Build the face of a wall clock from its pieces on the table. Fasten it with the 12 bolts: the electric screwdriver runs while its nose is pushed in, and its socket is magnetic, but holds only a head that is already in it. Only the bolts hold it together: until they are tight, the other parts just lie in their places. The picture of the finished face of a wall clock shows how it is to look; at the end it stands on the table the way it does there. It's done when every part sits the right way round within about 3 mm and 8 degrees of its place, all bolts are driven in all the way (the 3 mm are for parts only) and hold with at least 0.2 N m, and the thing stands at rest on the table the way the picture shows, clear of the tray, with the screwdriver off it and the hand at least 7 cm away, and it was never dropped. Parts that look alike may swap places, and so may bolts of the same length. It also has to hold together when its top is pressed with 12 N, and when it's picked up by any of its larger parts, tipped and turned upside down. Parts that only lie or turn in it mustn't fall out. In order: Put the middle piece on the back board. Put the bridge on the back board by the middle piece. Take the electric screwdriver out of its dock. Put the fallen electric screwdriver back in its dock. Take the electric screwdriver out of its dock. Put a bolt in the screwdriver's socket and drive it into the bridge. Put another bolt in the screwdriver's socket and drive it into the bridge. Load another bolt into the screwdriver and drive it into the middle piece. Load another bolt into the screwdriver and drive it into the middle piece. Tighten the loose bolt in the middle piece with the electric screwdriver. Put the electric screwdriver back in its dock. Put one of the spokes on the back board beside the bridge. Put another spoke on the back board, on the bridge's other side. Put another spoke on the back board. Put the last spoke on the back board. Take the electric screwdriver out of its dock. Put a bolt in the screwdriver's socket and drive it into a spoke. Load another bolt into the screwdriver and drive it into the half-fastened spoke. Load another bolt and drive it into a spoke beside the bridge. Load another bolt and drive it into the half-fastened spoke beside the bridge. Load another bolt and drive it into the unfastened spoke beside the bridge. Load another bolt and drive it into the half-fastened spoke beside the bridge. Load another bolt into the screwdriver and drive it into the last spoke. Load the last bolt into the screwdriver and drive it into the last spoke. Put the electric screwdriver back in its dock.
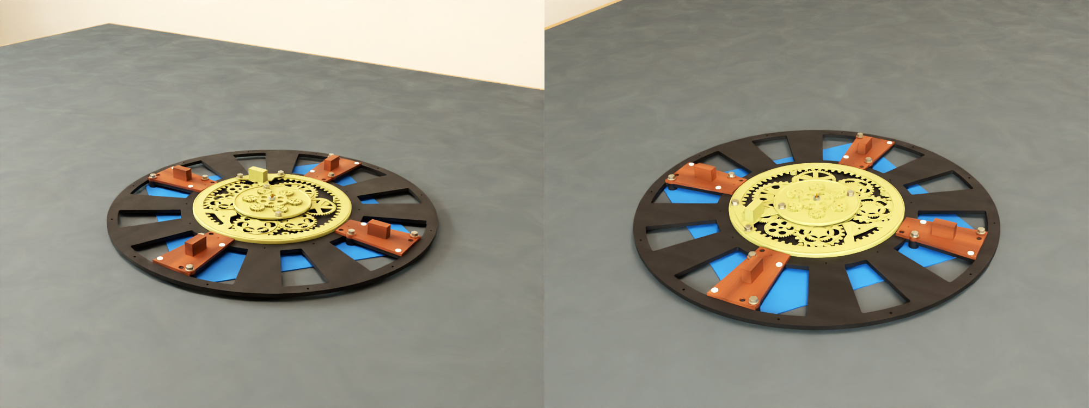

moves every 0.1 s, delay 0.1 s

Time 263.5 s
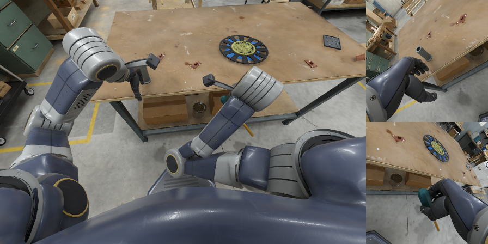C562 R548598320500600500545500589018t516530624i521562625m503564624r487560621l472559609e500607271 L462587334500600500510500400066t515494625i521413626m504412625r488412622l472410609e403582296 E494562

Rt501536484
hold
hold
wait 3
Rt500536484
hold
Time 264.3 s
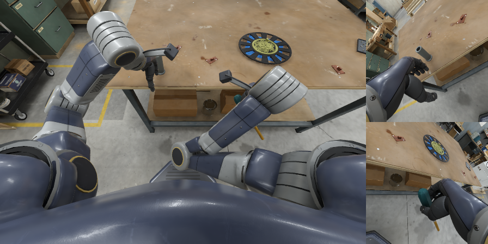C564 R556597315500600500553500585018t516530624i521562625m503564624r487560621l473558609e504607272 L472587338500600500500500400066t515494625i521413626m504412625r488412622l472410609e409581306 E500564

hold
hold
Ri499479492
hold
hold
Rm501485494
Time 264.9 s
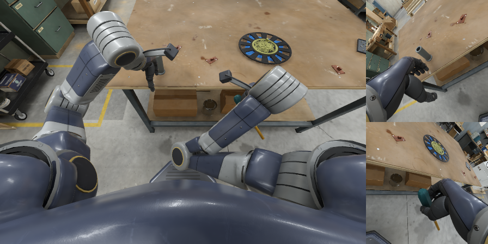C564 R556597315500600500553500585018t516529624i521561625m503564624r487560621l473558609e504607272 L472587338500600500500500400066t515494625i521413626m504412625r488412622l472410609e409581306 E500564

hold
hold
hold
hold
hold
